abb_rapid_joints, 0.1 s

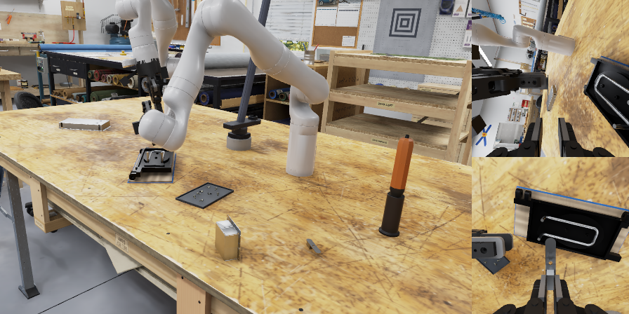R joints 31 24 -4 97 -15 56 -57, 393 -9 967, -10 23 -97, -50 -85 -15, 7. L joints 7 62 8 82 -66 103 -131, 464 41 938, -50 -85 -16, -10 24 -97, 18. Camera 1137 976 1203, -72 -62 -31, -67 74 5
T_ROB_R: MoveAbsJ [31.1,24.4,-4.4,97.1,-15.2,56.4,-56.6], vmax, fine, tool0;
T_ROB_R: g_MoveTo 6.6;
T_ROB_L: MoveAbsJ [7.1,62.4,8.2,81.8,-66.5,103.0,-131.4], vmax, fine, tool0;
T_ROB_L: g_MoveTo 18.0;

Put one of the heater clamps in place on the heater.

T_ROB_R: MoveAbsJ [32.0,24.4,-4.0,97.8,-14.3,55.7,-58.0], vmax, fine, tool0;
T_ROB_R: g_MoveTo 0.5;
T_ROB_L: MoveAbsJ [1.9,62.3,7.3,82.0,-61.2,103.9,-130.8], vmax, fine, tool0;
